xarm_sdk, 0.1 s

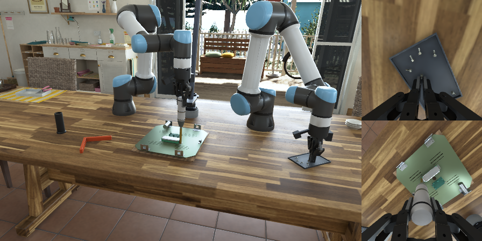R 423 56 986, 2 0 -100, -68 -73 -1, 35. L 412 630 788, 0 0 -100, -99 -17 0, 4. Camera 1522 347 1338, -90 -24 -37, -26 96 1
right.set_servo_cartesian([423.1, 56.0, 986.3, -179.5, -1.0, -43.0])
right.set_gripper_position(348)
left.set_servo_cartesian([411.8, 630.5, 788.1, -179.7, 0.1, -80.1])
left.set_gripper_position(43)

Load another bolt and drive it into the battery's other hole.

right.set_servo_cartesian([422.3, 55.4, 980.8, -179.9, -0.9, -43.1])
right.set_gripper_position(228)
left.set_servo_cartesian([411.8, 630.9, 786.7, -179.7, 0.3, -80.1])
left.set_gripper_position(63)
